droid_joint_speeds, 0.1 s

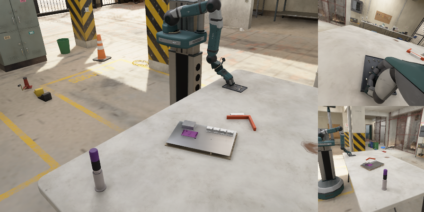R joints -97 66 119 -48 36, -31 471 0, -37 14 -92, 36 93 0, 0, tips 18 39 107, 19 52 108, 7 44 74. Torso joints 716. Base. Camera 1601 1333 815, -63 -61 -48, -68 73 -4

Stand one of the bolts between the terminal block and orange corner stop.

[0.00, 0.00, 0.00, 0.00, 0.00, 1.00, 0.000, -0.030, -0.008, 0.010, -0.008, -0.007, 0.000, 0.000, 0.000, 0.000, 0.000, 0.000, 0.00]
